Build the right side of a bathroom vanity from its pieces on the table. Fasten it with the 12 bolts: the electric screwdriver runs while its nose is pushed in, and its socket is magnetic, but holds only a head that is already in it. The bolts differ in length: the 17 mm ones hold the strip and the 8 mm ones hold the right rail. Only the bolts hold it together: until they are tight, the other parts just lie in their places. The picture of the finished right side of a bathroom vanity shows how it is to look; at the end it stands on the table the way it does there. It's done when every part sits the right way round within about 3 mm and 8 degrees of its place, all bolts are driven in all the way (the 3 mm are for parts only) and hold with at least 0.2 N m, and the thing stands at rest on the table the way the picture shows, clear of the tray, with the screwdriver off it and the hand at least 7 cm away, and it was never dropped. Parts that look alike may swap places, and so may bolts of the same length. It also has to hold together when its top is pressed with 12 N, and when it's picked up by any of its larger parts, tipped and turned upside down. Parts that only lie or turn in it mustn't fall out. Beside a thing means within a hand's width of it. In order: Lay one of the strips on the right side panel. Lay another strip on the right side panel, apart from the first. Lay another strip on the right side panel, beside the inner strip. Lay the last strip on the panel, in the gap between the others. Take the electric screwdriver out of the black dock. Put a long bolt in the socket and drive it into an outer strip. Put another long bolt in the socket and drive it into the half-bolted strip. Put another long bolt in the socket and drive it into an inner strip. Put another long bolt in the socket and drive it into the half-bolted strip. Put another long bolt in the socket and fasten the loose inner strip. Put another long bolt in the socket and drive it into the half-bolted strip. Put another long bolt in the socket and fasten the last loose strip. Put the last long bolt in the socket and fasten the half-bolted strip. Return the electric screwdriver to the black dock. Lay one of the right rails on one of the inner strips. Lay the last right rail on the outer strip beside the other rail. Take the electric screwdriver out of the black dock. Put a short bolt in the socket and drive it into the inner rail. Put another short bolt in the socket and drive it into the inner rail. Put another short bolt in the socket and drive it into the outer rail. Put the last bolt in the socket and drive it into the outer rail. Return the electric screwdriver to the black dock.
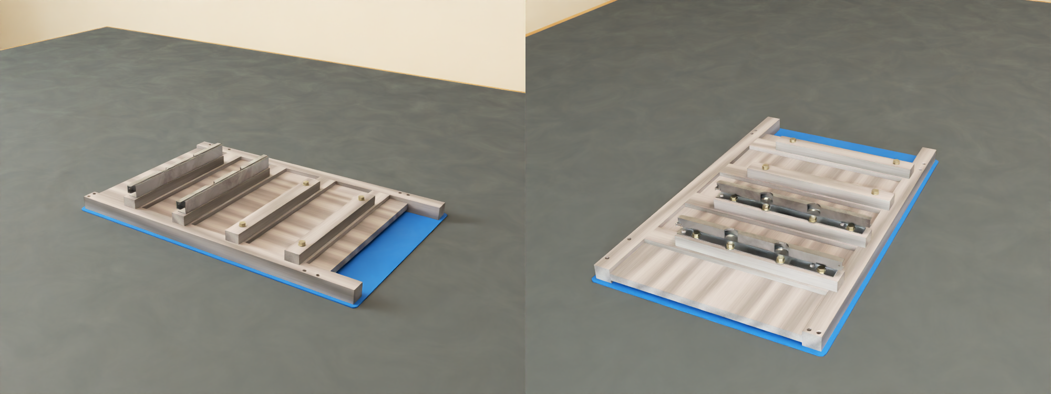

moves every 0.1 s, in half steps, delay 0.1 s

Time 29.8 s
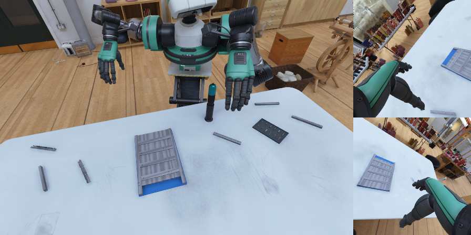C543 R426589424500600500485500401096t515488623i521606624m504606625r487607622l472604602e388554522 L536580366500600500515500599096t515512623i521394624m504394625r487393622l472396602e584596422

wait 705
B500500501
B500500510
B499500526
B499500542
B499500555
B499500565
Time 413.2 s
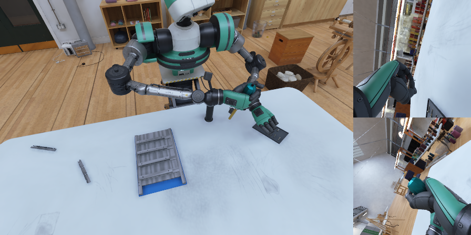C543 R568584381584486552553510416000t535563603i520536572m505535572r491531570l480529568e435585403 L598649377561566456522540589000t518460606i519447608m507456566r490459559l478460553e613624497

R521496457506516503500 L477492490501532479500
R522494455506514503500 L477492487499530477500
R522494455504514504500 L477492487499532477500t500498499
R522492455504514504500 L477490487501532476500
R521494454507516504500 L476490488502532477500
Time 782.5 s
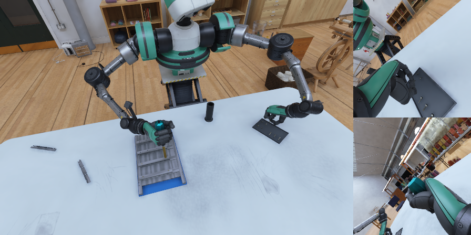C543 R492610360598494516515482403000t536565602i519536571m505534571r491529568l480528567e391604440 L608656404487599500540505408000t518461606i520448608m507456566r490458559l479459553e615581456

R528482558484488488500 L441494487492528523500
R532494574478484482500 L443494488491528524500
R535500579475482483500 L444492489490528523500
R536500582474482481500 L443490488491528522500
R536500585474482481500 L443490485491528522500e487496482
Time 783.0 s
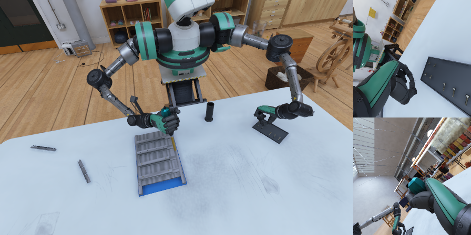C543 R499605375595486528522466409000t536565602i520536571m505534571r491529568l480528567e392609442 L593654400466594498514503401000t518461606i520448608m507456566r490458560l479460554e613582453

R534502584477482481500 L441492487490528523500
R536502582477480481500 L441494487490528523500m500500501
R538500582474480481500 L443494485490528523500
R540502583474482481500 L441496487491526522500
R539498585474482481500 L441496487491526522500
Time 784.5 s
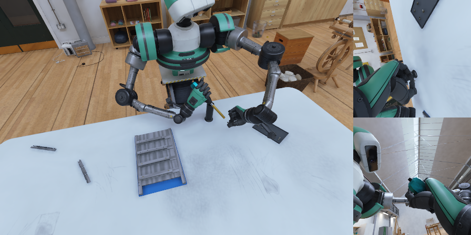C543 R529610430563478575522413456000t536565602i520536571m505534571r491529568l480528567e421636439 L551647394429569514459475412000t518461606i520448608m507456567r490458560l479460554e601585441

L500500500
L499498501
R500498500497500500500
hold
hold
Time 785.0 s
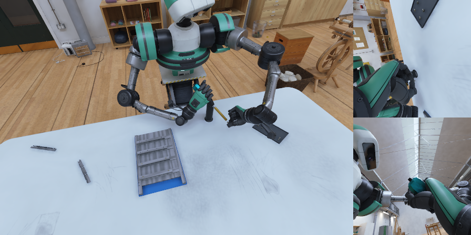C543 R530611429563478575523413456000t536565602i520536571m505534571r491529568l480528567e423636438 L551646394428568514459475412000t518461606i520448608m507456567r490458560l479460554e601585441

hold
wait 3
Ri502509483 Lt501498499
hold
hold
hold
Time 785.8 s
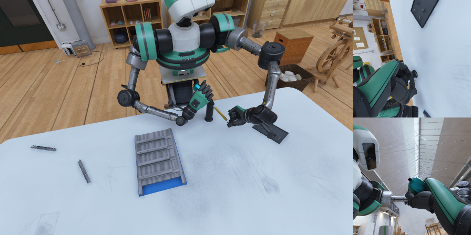C543 R530611428563478575522413456000t536565602i520536571m505534571r491529568l480528567e424636438 L551646394428568514459475412000t518461606i520448608m507456567r490458560l479460554e601585441

hold
hold
hold
hold
hold
hold
hold
Rl499511481
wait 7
Lt500496498i500504497
Lt501494497i501506496m500500498r500500498l500499499
L501498501m500500497r500499497l500499498
L500494503503498500500
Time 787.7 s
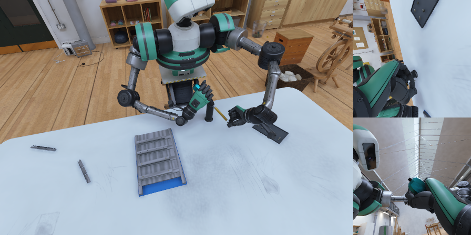C543 R530611428563478575522413456000t536565602i520536571m505534571r491529568l480528567e424636438 L551646394428568514459475412000t518461606i519448608m507456567r490458559l478460554e601585441

L499490504503496500500m500499498l500499498
L499490504504496501500m500499498r500499499
L500492506
L497494506503498500500
L496494504r500500499
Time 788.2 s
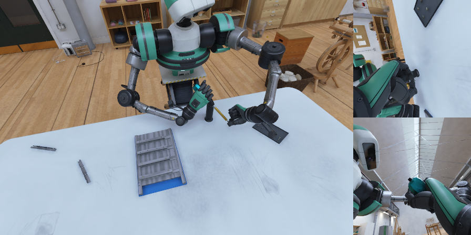C543 R530611428563478575522413456000t536565602i520536571m505534571r491529568l480528567e424636438 L551645395428568515461477411000t518461606i521448608m507455563r490457557l478458551e601585442

L496496502
L496498502
L497500503
L497500503
Rl498511482
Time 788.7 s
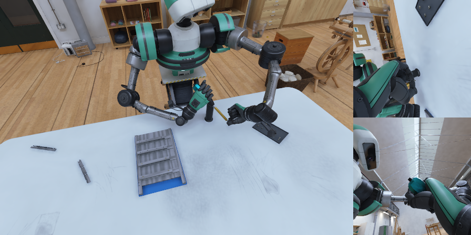C543 R530611428563478575522413456000t536565602i520536571m505534571r491529568l480528567e424636438 L551644395428568515461478410000t519461606i521448608m507455563r490457556l478458551e601585442

Rt498506497 L496500502
Rm500511486
L496498502496498499500
L497498503488492495500e519484515
Rt498506496 L499498504483486492500
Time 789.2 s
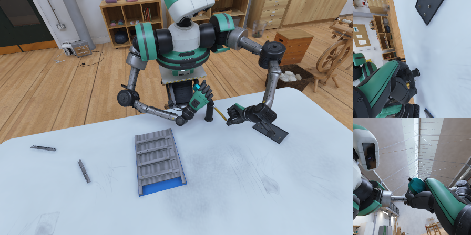C543 R530611428563478575523413456000t536565602i520536571m506534571r491529568l480528567e423636438 L550644396428568514461478410000t519461606i521448608m507455563r490457556l478458551e602585442

L500496503480482492500
R500498503 L500498503479480497500
Rl499511481 L501498501479480505500
L503500503478478512500
L502500504475476515500
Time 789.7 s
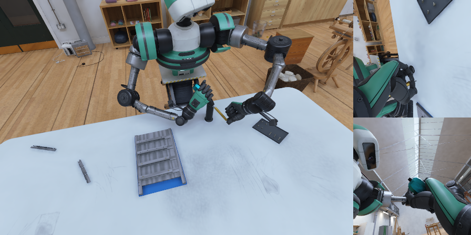C543 R530611429563478575522413456000t536565602i520536571m506534571r491529568l480528567e423636438 L550644395430571490475463411000t519461606i521448608m507455563r490457556l478458551e611581450

Rm500511485 L502500504475476515500
L499500504475476515500
Rl498511481 L500502503475476515500
L500502503475476515500
L500500503475476515500
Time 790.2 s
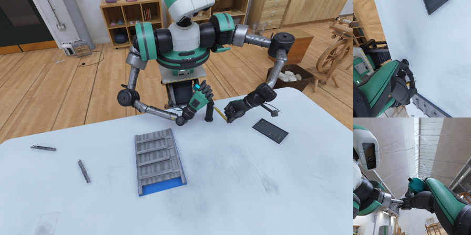C543 R530611429563478575522413456000t536565602i520536571m506534571r491529568l480528567e424636438 L550644394427556460500442419000t519461606i521448608m507455563r490457556l478458551e621583465

L500498503474476517500
L500496503474476517500
L500498503477476516500
L499500504477476516500
L499504504475476515500
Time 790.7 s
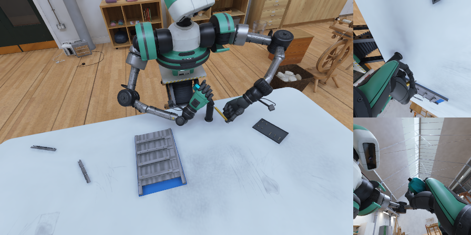C543 R530611429563478575522413456000t536565602i520536571m506534571r491529568l480528567e424636438 L550643393432534435525427436000t519461606i521448608m507455563r490457556l478458551e627585480

L499504504475476515500
Rm499511485 L497502503477476516500
L497502500477476516500
Rl499511481 L497500500477476516500
L500500503483476512500
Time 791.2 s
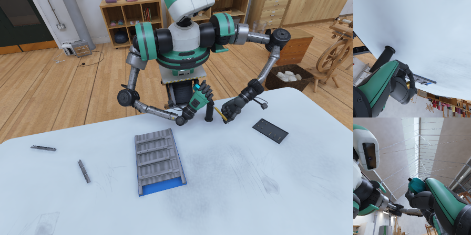C543 R530611429563478575522413456000t536565602i520536571m505534571r491529568l480528567e423636438 L550643393446509417548421461000t519461606i521448608m507455563r490457556l478458551e629588490

L502500504497478503500
L502500504506484497500e502468489
Rm500511485 L501498501506490497500
L503500500
hold
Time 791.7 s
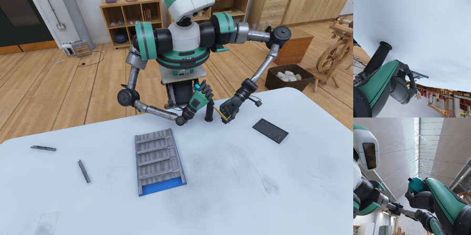C543 R530611429563478575522413456000t536565602i520536571m505534571r491529568l480528567e424635438 L551642393460503408556421473000t519461606i521448608m507455563r490457556l478458551e629584491

hold
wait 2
Rl498511481
hold
L497498500497506500500
Rt497506496 L496498502499512499500
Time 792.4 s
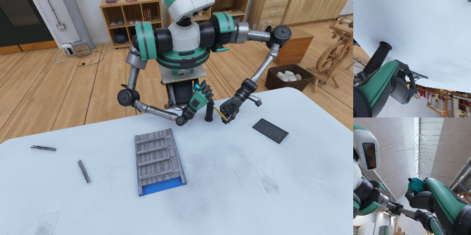C543 R530611429563478575522413456000t536565602i520536571m505534571r491529568l479528567e424635438 L551643393460504408556422473000t519461606i521448608m507455563r490457556l478458551e629584491

Rr498511485 L499496501508516494500
L501496501519520488500t501494497e499484480
L501496499523522484500
L499496499525524482500
Rl499511481 L499496499525522482500
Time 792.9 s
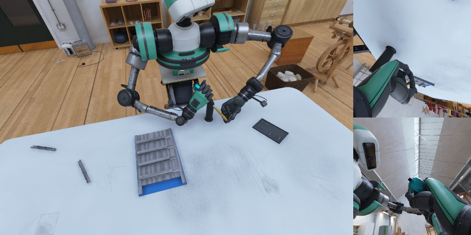C543 R530611429563478575522413456000t536565601i520536571m505534571r491529568l479528567e423636438 L551643394446518418543422455000t519460606i521448607m507455563r490457556l478458551e629583488

L499496499525522482500
Rt498506497 L500496497525522482500
L500496497525522482500
Rr499511484 L500498497526522483500
L500498497528522482500
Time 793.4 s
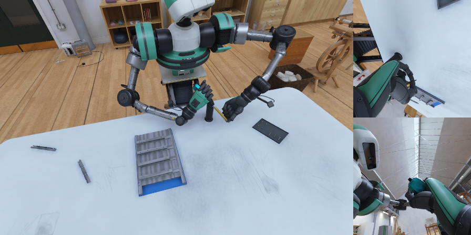C543 R530611429563479575522413456000t536565602i520536571m505534571r491529568l480528567e423636438 L550643394437542434522428434000t519460606i521448607m507455563r490457556l478458551e627580477

L500498497526522481500
L500498497525522482500
L497498497525522482500
L497498497525522482500
L499498499525522482500
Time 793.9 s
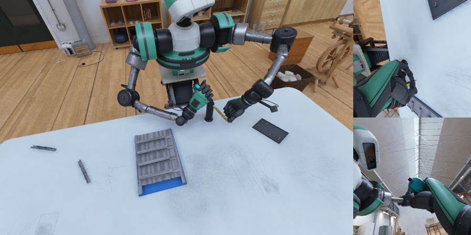C543 R530611429563478575522413456000t536565602i520536571m505534571r491529568l480528567e424636438 L550644394435566463494446416000t519460606i521448607m507455563r490457556l478458551e620576462

L499496499525522482500
L499496499525522482500
L497498500525522482500
L496500499525524482500
L497500497521520484500
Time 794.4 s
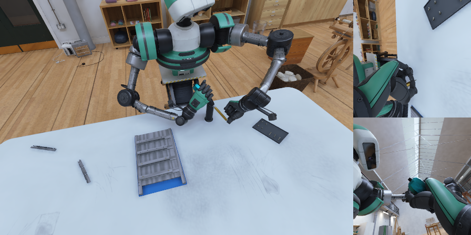C543 R530611429563479575522413456000t536565602i520536571m505534571r491529568l480528567e423636438 L550644395442581492469469410000t519460606i521448607m507455563r490457556l478458551e609574448

L499500499509510487500
L500500500500500489500
L503500500
Rm500510484 L503502500497498497500
L503502500499500499500
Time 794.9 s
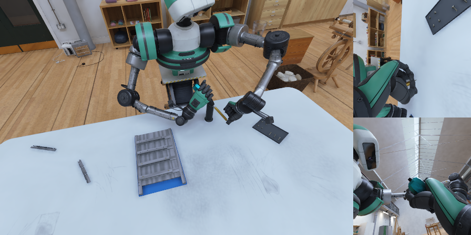C543 R530611429563478575522413456000t536565602i520536571m505534571r491529568l480528567e423636438 L551644395449586500462478410000t519460606i521448607m507455563r490457556l478458551e602574443

hold
Rl498510480
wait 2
L500500500
Ri501509483m500511485
Rl499511481 Li499505497
L504502498502502507500i499504498
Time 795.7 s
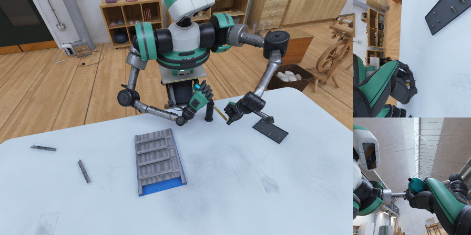C543 R530611429563478575522413456000t536565602i520536571m506534571r491529568l479528566e424636438 L551645395450587500461477411000t519460606i521448607m507455563r490457556l478458551e603574443

L507506495505504515500t500495498
L505508494509508522500i500503498
L503506494511510526500
L498506496511512532500t500496497
L500506497508510529500
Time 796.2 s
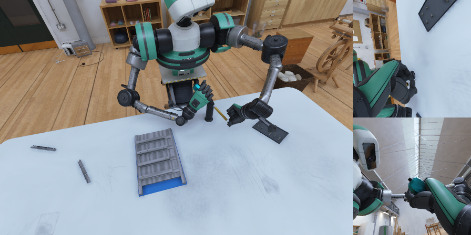C543 R530611429563478575522413456000t536565602i519536571m506534571r491529568l480528566e424636438 L552646394436576509460476411000t519460607i519448608m507455563r490457556l478458551e602578442

L499506499506506517500m500500501r500500501
Lt500496498
Ri502509483
Li501503499l501501501
L501498501
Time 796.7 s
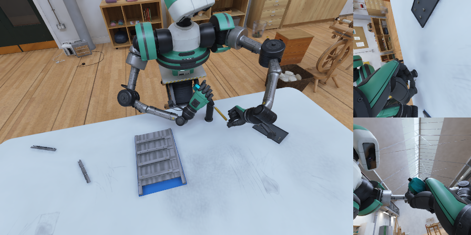C543 R530611429563478575522413456000t536565602i520536571m506534571r491529568l480528566e424636438 L551646394429569514459476412000t519460606i519448607m507455564r490457557l478458551e600582441

hold
hold
Li500503498
Rr499511483
hold
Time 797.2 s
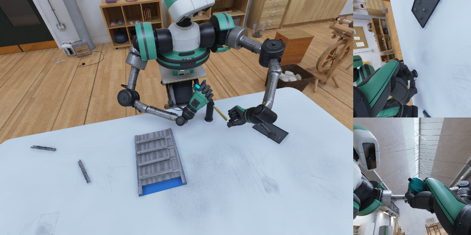C543 R530611429563478575522413456000t536565602i520536571m506534571r491529568l480528566e424636438 L551646394429569514459476412000t519460607i519448608m507455564r490457557l479459552e600582441

hold
hold
hold
hold
Rm500511486
hold
hold
Rr498511484
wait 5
Rr499511484
hold
Lt500496497
hold
hold
hold
Rt497507496m499511485 Lt499496498
hold
hold
hold
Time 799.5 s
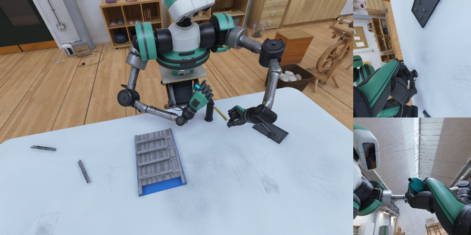C543 R530611429563478575522413456000t536565602i520536571m505534571r491529568l480528566e424636438 L551646394429569514459476412000t518460606i519448608m507455564r490457557l479459552e600582441

hold
hold
hold
hold
Rl499511482
Rt498507495m500511485
hold
hold
hold
hold
hold
Rt498506497
hold
hold
hold
hold
Rl498511481
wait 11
Rl499511481
hold
Rm500511485
hold
hold
hold
hold
hold
hold
hold
Rt497507496
hold
hold
Lt501494496i501504498
Li501505498l500499500
L499498501500500503500m500500499r500500499l500499499
L499496501502502504500i501505497
L501492501503502506500
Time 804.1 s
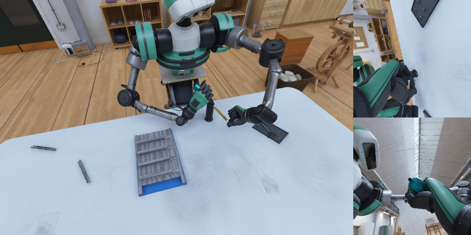C543 R530611429563478575522413456000t536565602i520536571m505534571r491529568l480528566e424636438 L551646394428568514459475412000t518460606i519448608m507455563r490457557l478458551e600582441

L502490504505502507500
Rr498511485 L500492506503500508500
L500494506503502508500
L500494506505502507500
L499496504
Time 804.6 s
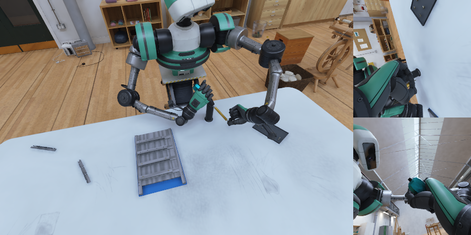C543 R530611429563478575522413456000t536565602i520536571m505534571r491529568l480528566e424636438 L551644395424563518459476412000t518460606i520448608m507455563r490457556l478458551e600583441

L494498503
L494498503e499492499
L496496502
L497498503
Rt498507495r499511484 L497500503
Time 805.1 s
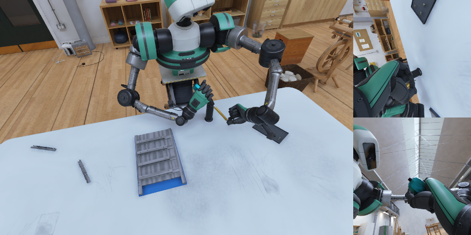C543 R530611429563478575522413456000t536565602i520536571m505534571r491529568l480528566e424636438 L550644396424562518460476412000t518460606i520448608m507455563r490457556l478458551e600582441

L497500500
hold
L497500500
L499500501496498499500
L497498503488492495500
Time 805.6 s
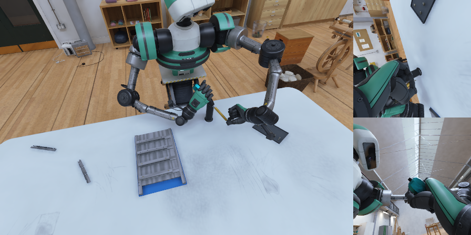C543 R530611429563479575522413456000t536566601i520536571m505534571r491529568l480528566e423635438 L550644396423562518460476412000t518460606i520448608m507455563r490457556l478458551e600582441

Rt498506497 L499496504483486492500
L500496503480482492500
L500498503479480497500
L500498503477478504500
L502498504476478511500
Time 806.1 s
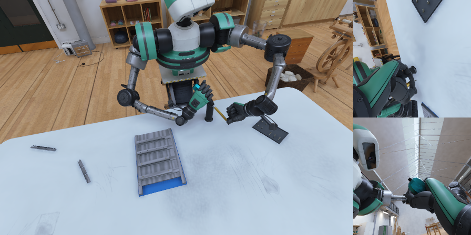C543 R530611429563479575522413456000t536565602i520536571m506534571r491529568l480528566e423635438 L550644395425566497471463412000t518460606i520448608m507455563r490457556l478458551e608579447

Rl498511482 L503500506475478515500
L500500506475476515500
L499500504475476515500
L499500504475476515500
L499500501477476516500
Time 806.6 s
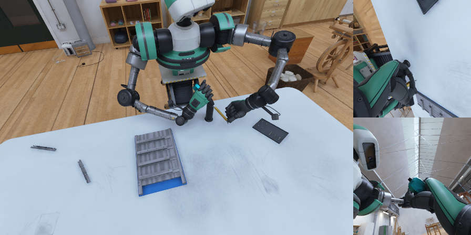C543 R530611429563478575522413456000t536565602i520536571m506534571r491529568l479528567e423636438 L550644395422553467495442419000t518460606i520448608m507455563r490457556l478458551e619580461

L499500501475476518500
L499500501474476517500
Rl499511481 L502500504475476515500
L502500504475476515500
L502502504477476516500
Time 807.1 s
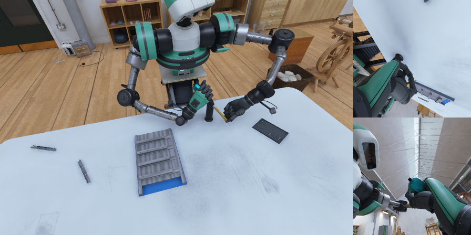C543 R530611429563479575522413456000t536565602i520536571m506534571r491529568l480528567e423635438 L550643394426531441521427435000t518460606i520448608m507455563r490457556l478458551e626583476

L500502503477476516500
L499502504475476515500
L497502503475476515500
L496502502477476516500
L497500500477476516500
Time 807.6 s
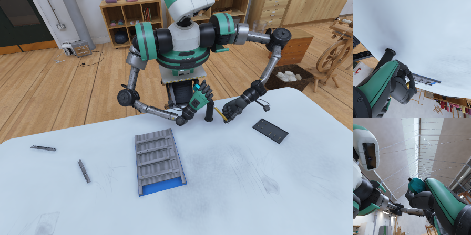C543 R530611429563478575522413456000t536565602i520536571m506534571r491529568l480528567e424636438 L550642393437509423541420457000t518460606i520448608m507455563r490457556l478458551e629586488

R500498500499500499500 L500500503483476512500
L502500504497478503500
Rl498511481 L502500504506484497500
L501500501506490497500
L501502501504494498500
